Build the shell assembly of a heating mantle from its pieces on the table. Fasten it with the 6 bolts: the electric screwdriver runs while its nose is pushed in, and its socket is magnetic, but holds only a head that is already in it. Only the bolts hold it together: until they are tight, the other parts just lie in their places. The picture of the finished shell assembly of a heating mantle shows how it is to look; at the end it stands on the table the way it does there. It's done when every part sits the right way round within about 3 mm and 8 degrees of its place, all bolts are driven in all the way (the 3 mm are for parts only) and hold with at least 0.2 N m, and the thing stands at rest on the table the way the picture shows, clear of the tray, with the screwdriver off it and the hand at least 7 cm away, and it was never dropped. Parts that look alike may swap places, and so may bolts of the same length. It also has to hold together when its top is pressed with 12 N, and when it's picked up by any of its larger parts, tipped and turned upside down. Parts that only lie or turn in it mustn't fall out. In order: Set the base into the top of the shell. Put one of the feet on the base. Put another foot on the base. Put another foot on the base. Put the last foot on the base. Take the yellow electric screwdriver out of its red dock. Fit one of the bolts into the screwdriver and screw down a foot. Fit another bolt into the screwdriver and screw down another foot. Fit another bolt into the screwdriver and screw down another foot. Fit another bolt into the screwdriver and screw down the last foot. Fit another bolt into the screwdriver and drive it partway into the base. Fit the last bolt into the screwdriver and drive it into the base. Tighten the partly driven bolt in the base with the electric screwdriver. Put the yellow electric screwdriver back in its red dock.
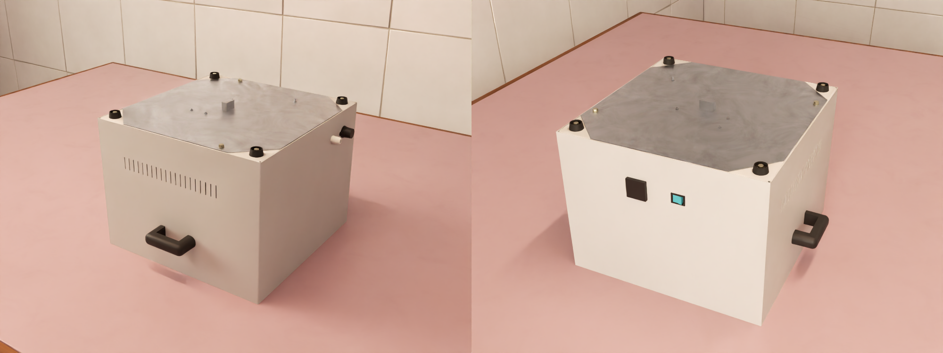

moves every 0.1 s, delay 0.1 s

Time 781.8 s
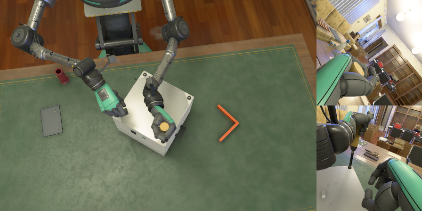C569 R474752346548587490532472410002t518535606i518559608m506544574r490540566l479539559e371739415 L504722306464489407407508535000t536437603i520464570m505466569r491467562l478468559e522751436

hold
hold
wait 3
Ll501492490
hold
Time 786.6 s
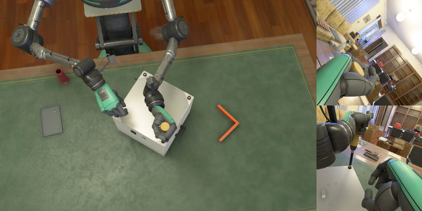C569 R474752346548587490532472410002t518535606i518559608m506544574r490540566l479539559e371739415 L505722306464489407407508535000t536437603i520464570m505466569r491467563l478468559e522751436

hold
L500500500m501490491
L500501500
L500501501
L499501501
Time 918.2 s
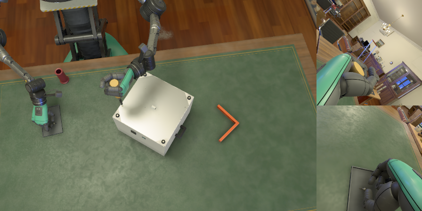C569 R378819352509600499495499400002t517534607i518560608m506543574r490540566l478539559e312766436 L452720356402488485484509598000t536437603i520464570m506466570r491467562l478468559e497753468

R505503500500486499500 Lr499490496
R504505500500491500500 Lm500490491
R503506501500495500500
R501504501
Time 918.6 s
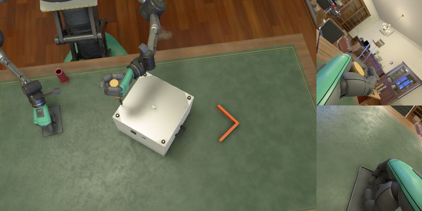C569 R380821352510600501513500401002t517534607i518560608m506543574r490540566l478539559e311766436 L452720356402488485484509598000t536437603i520464570m506466570r491467562l478468559e497753468

R500502501
R500501500
R500500500
Lm499490491r500491494
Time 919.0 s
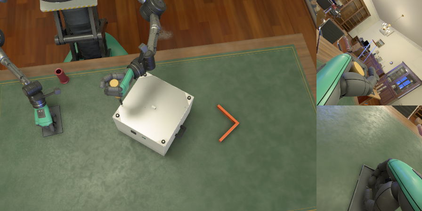C569 R380823352510600501514500401002t517534607i518560608m506543574r490540566l478539559e312766436 L452720356402488485484509598000t536437603i520464570m506466570r491467563l478468559e497753468

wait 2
R499501501
R499503501
R499504501 Lr499491493
hold
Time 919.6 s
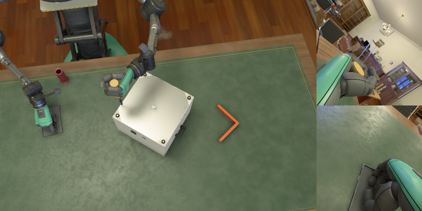C569 R380823352510600501514499401002t517534606i518560608m506543574r490540566l478539559e312767437 L452720356402488485484509598000t536437603i520464570m505466570r491467563l478468559e497753468

R500499500 Lm500490491
hold
hold
hold
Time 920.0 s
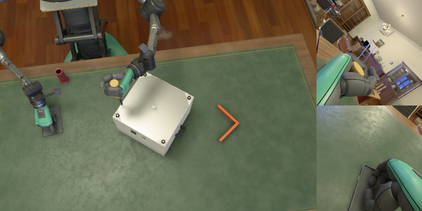C569 R380823352510600501514500401002t517534606i518560608m506543574r490540566l478539559e312766437 L452720356402488485484509598000t536437603i520464570m505466569r491467563l478468559e497753468

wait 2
Rt500503500i500498500
R501500501t500502499i500497499r500500499
Rt501503498i501496498m500500497r500500497l501500498
Rt501503498i501496498
R500500501m500500497r500500497l501500497
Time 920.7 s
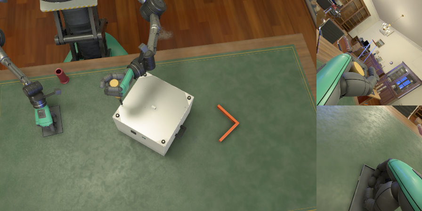C569 R380823352510600501514499401000t518537605i519557607m506543572r490540564l479539558e312767437 L452720356402488485484509598000t536437603i520464570m505466569r491467563l478468559e497753468

Rt500502500m500500497r500500497l500500497
Ri500499500m500500497r500500497 Lr500491493l501492489
Rt500501500i500499500m500500497r500500497l500500498
Rt500502500i500498500m500500497r500501497l500501498 Lm501490491
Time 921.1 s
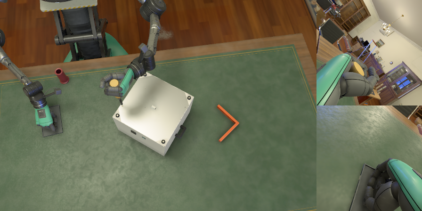C569 R380823352510600501514499401000t518539605i519554606m506543569r490540561l479539555e312767437 L452720356402488485484509598000t536437603i520464570m505466569r491467562l478468559e497753468

Rm500500497
R500500500t500502500m500501498 Ll501492490
Rt500502499i500498499r499501499l500501499 Lr499490495
R500501501m500501499 Lm500490491
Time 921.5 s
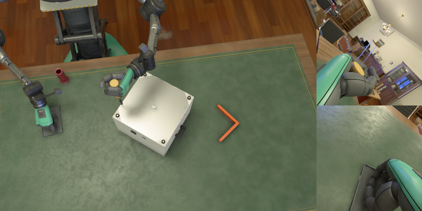C569 R380823352510600501514499401000t518540605i519554607m506544565r490541558l479540553e312767437 L452720356402488485484509598000t536437603i520464570m506466569r491468561l478468559e497753468

hold
Rr500501499 Ll500492490
Lr499490495
hold
Re512519512 Lm499490491
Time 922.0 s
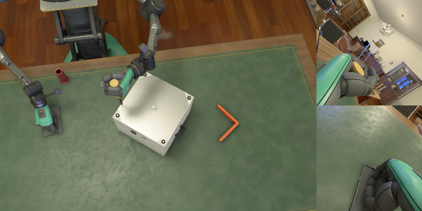C569 R380823352510600501514499401000t518540605i519554607m506544565r490542557l478541553e312767437 L452720356402488485484509598000t536437603i520464570m506466570r491468562l478468559e497753468

R499499500
R499496501
R499491500t500502500i500498500 Lr499490496
R499489501m500500501r500500501
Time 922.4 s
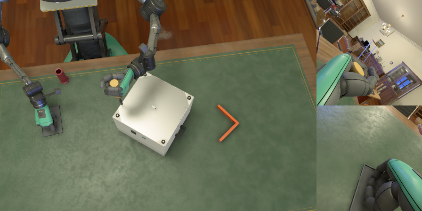C569 R380822352510600501514499401000t518540605i519553607m506544565r490542557l478541552e314771440 L452720356402488485484509598000t536437603i520464570m505466570r491467562l478468559e497753468

R500491501
R500495501 Lm500490491
Ri501497499
Rl500500501
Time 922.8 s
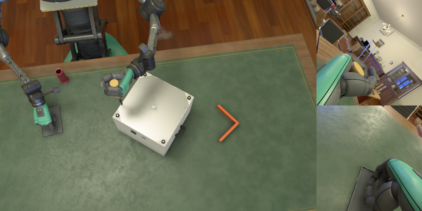C569 R380820353510600501514499401000t518540606i519553607m506544565r490542558l478541552e314771440 L452720356402488485484509598000t536437603i520464570m505466570r491467563l478468559e497753468

Rt500503499
Lr499491494
hold
hold
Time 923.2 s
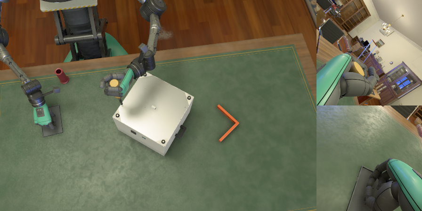C569 R380820353510600501514499401000t518540606i520553608m506544566r490542558l478541553e314771440 L452720356402488485484509598000t536437603i520464570m505466570r491467563l478468559e497753468

Lr500491494
hold
Rm500500501
hold
Lr499491493l500493490
hold
hold
Lm501490491
hold
hold
Lr500491493
Lm500490491
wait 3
Lr499490495
Ll501492490
Rt501503498 Lm499490491
hold
hold
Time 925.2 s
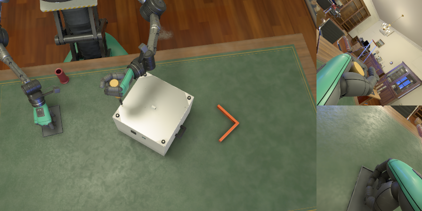C569 R380820353510600501514499401000t518540606i520553608m506544566r490542558l478541553e314771439 L452720356402488485484509598000t536437603i520464570m505466570r491467562l478468559e497753468

Lr499490495
hold
hold
hold
Lr499490496
hold
Li501492485m500490491
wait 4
Lr500491494
Ll500493490
hold
hold
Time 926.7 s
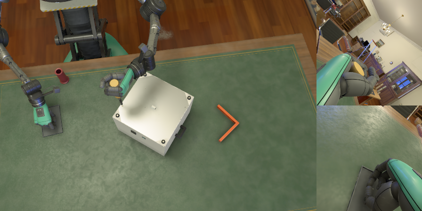C569 R380820353510600501514499401000t518540606i520553608m506544566r490542558l478541553e314771439 L452720356402488485484509598000t536437603i520464570m506466570r491467563l478468559e497753468

hold
Lm501490491
Lr499491493
R500498501500499500500
R500495502500497500500
R500493504500491500500 Li501492486
R499495508500480500500 Lm500490491
R498498512500471500500
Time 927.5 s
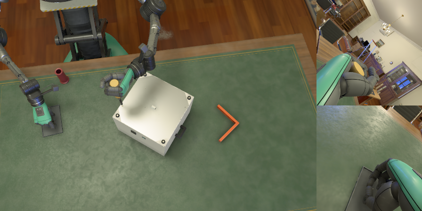C569 R380818354509600502529500404000t518540606i520553608m506544566r490542558l478541553e311769440 L452720356402488485484509598000t536437603i520464570m506466569r491467563l478468559e497753468

R498500514500468500500
R499500515500467499500 Ll501492489
R499500515500467499500
R498500514500466499500 Lm499490491
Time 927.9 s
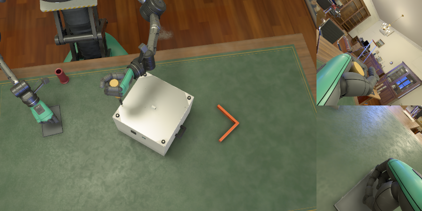C569 R379818360507600506569499427000t518540606i520553608m506544566r490542558l478541553e306766439 L452720356402488485484509598000t536437603i520464570m506466569r491467563l478468559e497753468

R498500514501466500500
R499500514501466500500 Lr500491494
R499500515500467500500t501503499
R499500515500467499500
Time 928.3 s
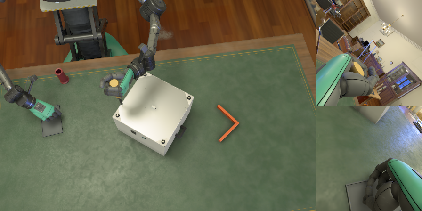C569 R378819366503600509595500468000t518540606i520553608m506544566r490542558l478541553e308764437 L452720356402488485484509598000t536437603i520464570m505466569r491467563l478468559e497753468

R499500515501467500500 Ll501492490
R499500515501466500500 Ll500492490
R499500515501466500500i500497498
R500500515500467500500
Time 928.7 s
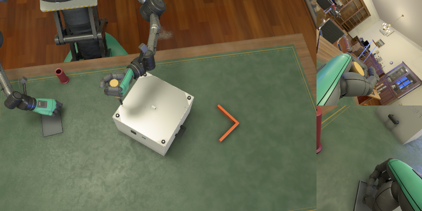C569 R377819372499600509600500509000t519540606i520553608m506544566r490542558l478541553e313763433 L452720356402488485484509598000t536437603i520464570m505466569r491467563l478468559e497753468

R500500515500467500500 Lm500490491
R499500515500467501500 Lr500491493
R499500514501467501500
R499501515501467501500 Ll501492490
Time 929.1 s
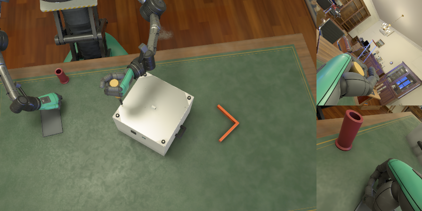C569 R377819378495600508581500559000t519540606i519553608m506544566r490542558l478541553e323759428 L452720356402488485484509598000t536437603i520464570m505466569r491467562l478468559e497753468

R500501515500467501500
R499500516500467501500e515492494 Lr499490495
R499500515500467501500
R499501514500468500500
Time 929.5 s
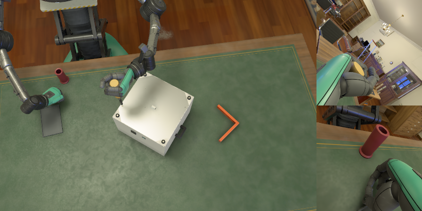C569 R376820384491600504544500590000t519540606i519553608m506544566r490542558l478541553e330756426 L452720356402488485484509598000t536437603i520464570m505466569r491468562l478468559e497753468

R499503513500471500500 Ll500492490
R499505510501476501500
R499508506501486501500t500503498 Lr499490495
R499508503
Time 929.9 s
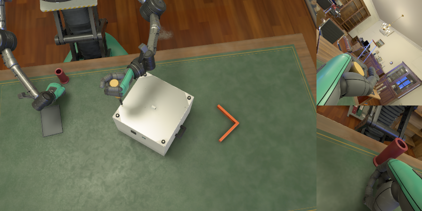C569 R376822388490599501512500599000t519540606i519553608m506544566r490542558l478541553e334756426 L452720356402488485484509598000t536437603i520464570m505466569r491468562l478468559e497753468

R499505502
Lr499490496
hold
hold
Lm501490491
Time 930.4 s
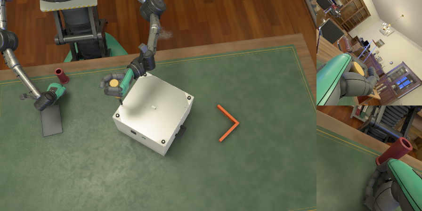C569 R376823388490599502511500599000t519540606i519553608m506544566r490542558l478541553e334757426 L452720356402488485484509598000t536437603i520464570m506466569r491467563l478468559e497753468

R500500500
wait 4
Lm500490491r499491494
hold
hold
hold
R500501501 Lm499489491
R500502500 Lr500491493
R500504500
R500504500
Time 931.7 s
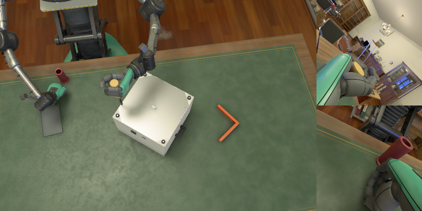C569 R376824388490599502511500599000t519540606i519553608m506544566r490542558l478541553e334757426 L452720356402488485484509598000t536437603i520464570m505466570r491467563l478468559e497753468

R500499501t499502499
hold
Lr499490495
hold
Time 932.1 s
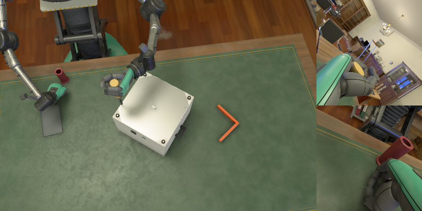C569 R376824388490599502511500599000t518540606i519553608m506544566r490542558l478541553e334757426 L452720356402488485484509598000t536437603i520464570m505466570r491468562l478468559e497753468

Lm500490491
hold
hold
Rt500501499i500499499
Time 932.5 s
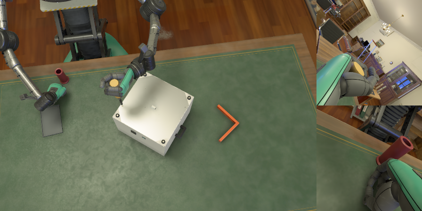C569 R376824388490599502511500599000t518540606i519553608m506544566r490542558l478541553e334757426 L452720356402488485484509598000t536437603i520464570m505466570r491468562l478468559e497753468

Rt500499500i500501500
Li502492487r499490496
Rt500498500i500502500
Rt500495500i499506500m500500502r500500502l500500502
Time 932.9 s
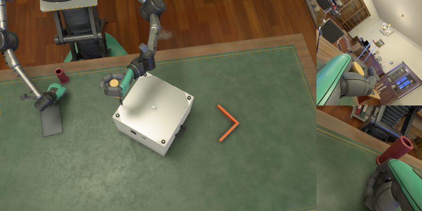C569 R376824388490599502511500599000t518540606i519554608m506544566r490542558l478541553e334757426 L452720356402488485484509598000t536437603i520464570m505466570r491467562l478468559e497753468

Rm500499505r500499504
Rl501498505
Rm500500505l501498503
R499498500m500500502r500500502l501499503 Li501492486m501490491
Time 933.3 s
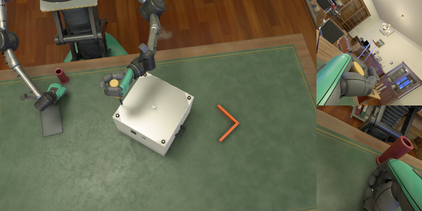C569 R376824388490599502511500599001t518535606i518559608m506543571r490541562l478540557e334757426 L452720356402488485484509598000t536437603i520464570m505466570r491467563l478468559e497753468

R499497500m500500502r500500502l500500502
R499493500m500500502r500500502 Lr499491494
R500490500
R500491500r500499501
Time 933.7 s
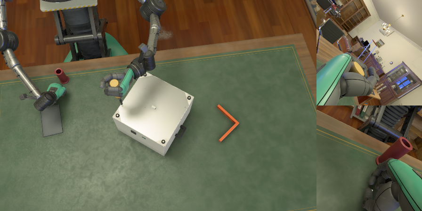C569 R376823388490599502511500599002t518535606i518560608m506543573r490541564l478539559e334757426 L452720356402488485484509598000t536437603i520464570m506466570r491467563l478468559e497753468

Rr500499501 Lm500490491
Lr499491493
hold
Rr500500501
hold
Lm499490491
hold
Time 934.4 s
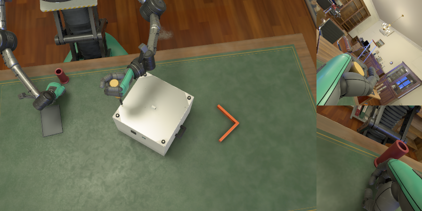C569 R376821388490599502511500599002t518535606i518560608m506543574r490540566l478539559e333756426 L452720356402488485484509598000t536437603i520464570m505466569r491468562l478468559e497753468

Lr500491493
hold
hold
hold
Lr499490495
hold
Li501492486
hold
Lm500490490r499490495
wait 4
R500498500 Lr499490496
R499496500500502500500 L499496502
R499493500500506500500e492496499 L499494503501499500500
R498494500501517500500 L498504507504495505500
R498496500503529499500e480501503 L496519511507490509500m501490491
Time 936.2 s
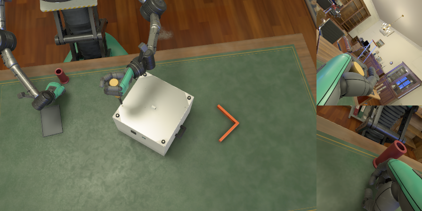C569 R376819388490599502518500598002t518535606i518560608m506543574r490540566l478539559e330756425 L452719356402487483482507598000t536437603i520464570m505466569r491467563l478468559e498753470

R498498501504535499500 L494529513508487512500
R497497500504536499500 L494528514508487512500
R497497500504536499500 L494529513509487513500
R496498500504536499500 L494528513509487513500m500490491r499491494
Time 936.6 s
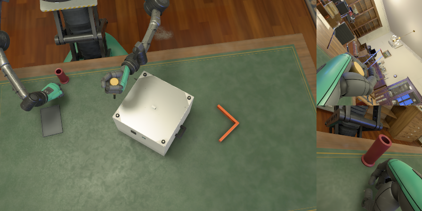C569 R375818388494599512562495578002t518535606i518560608m506543574r490540566l478539559e319759429 L450730361411474464465491593000t536437603i520464570m506466569r491467563l478468559e502758483

R496498500503536499500 L493528512509487512500
R496498500503535499500 L493527512509487512500
R496498501503535499500 L493528512509487512500e502503510
R496499501504536499500 L494529512509487513500r500491493
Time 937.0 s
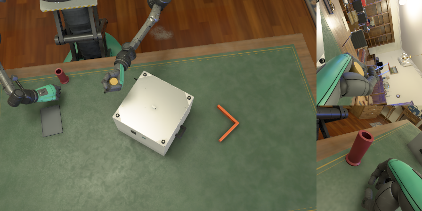C569 R374817388502598518593491537002t518535606i518560608m506543574r490540566l478539559e305763437 L448742365425464444451472583000t536437603i520464570m506466569r490467563l478468559e504758489

R497498501504536499500 L494528512509487513500
R497498501504536499500 L494527512509487513500m499490491
R496498501503535499500 L493528512509487512500
R496499502503535499500 L494527511509487512500
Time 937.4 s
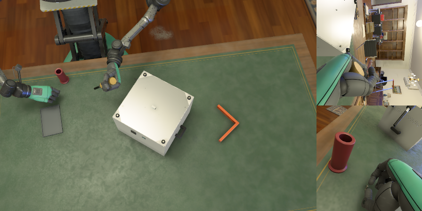C569 R373816389512597520599490491002t518535606i518560608m506543574r490540566l478539559e295765445 L446753369442460429445455570000t536437603i520464570m506466569r491467563l478468559e502763491

R497499502504536500500 L493526510509487513500
R498499502504536500500 L493526510510487513500
R498499502504536499500 L492526510510487513500e481519498
R498499502503536499500 L493526510509487513500
